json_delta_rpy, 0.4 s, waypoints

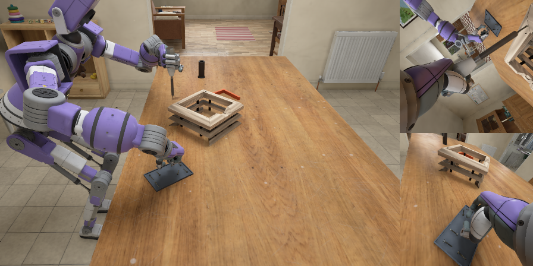R 505 -390 39, -23 14 -96, 66 75 -5, 3, tips 17 34 107, 18 60 108, 6 44 74, -10 40 66. L 572 -76 290, 94 -33 -6, 33 94 4, 0, tips 36 -65 102, 20 -37 69, 6 -36 68, -9 -32 64. Base. Camera 604 -1086 638, 2 83 -56, 100 -2 1

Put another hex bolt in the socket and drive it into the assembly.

{"right": {"position": {"x": 3.0, "y": -28.9, "z": -11.5}, "rotation": {"roll": -0.3, "pitch": -0.1, "yaw": 0.0}, "thumb": {"thumb_x": 0.2, "thumb_y": -0.7, "thumb_z": 0.0}, "index": {"index_x": 0.0, "index_y": -0.3, "index_z": -0.1}, "middle": {"middle_x": -0.1, "middle_y": 0.2, "middle_z": 0.3}, "ring": {"ring_x": 0.0, "ring_y": 0.0, "ring_z": 0.1}}, "left": {"position": {"x": 1.0, "y": -1.4, "z": -3.4}, "rotation": {"roll": 0.3, "pitch": 0.1, "yaw": 0.6}, "thumb": {"thumb_x": -1.2, "thumb_y": -4.4, "thumb_z": -2.7}, "index": {"index_x": 2.0, "index_y": -7.0, "index_z": -12.0}, "middle": {"middle_x": -1.0, "middle_y": -10.0, "middle_z": -11.0}, "ring": {"ring_x": 0.0, "ring_y": -11.0, "ring_z": -12.0}}}
